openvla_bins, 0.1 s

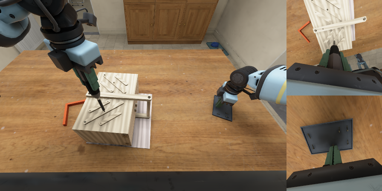R 410 50 653, 0 62 78, -34 74 -58, 2. L -151 -35 338, 0 62 78, 87 39 -31, 29. Base. Camera 569, 0 -62 -78

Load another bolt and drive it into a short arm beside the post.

128 128 128 128 128 128 1 128 129 129 128 128 128 0 128 128 128
